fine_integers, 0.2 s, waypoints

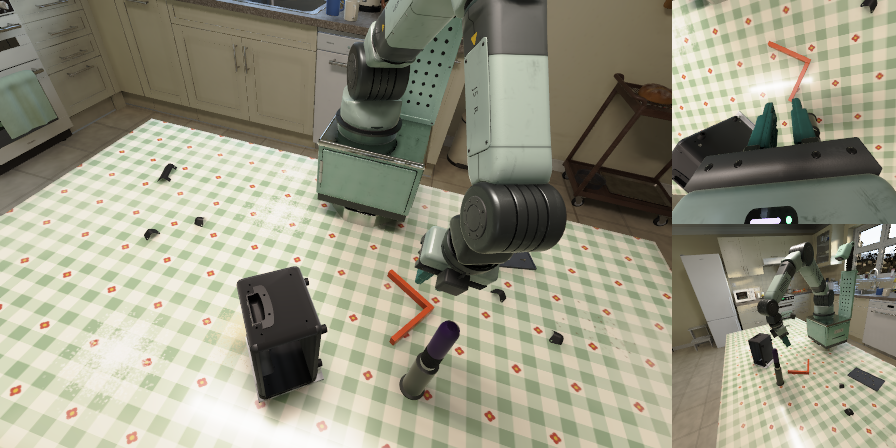R 400 170 227, -33 -10 -94, -1 99 -11, 24. Camera 764 76 651, -70 -14 -70, -28 95 9
40005,16972,22665,-50,-27969,1513,2369

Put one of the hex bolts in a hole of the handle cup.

36560,20536,21094,2883,-28313,2101,1968
